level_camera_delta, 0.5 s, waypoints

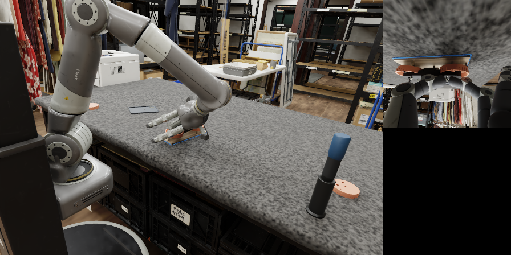R -23 376 852, -39 70 60, -84 0 -54, 4, tips 0 -15 158, 30 121 160, 0 13 160, -30 125 157. Base. Camera 427, 3 40 92, 100 -7 0

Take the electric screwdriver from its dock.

R502480497487500491499t500500500i500504496m500500500r500500500
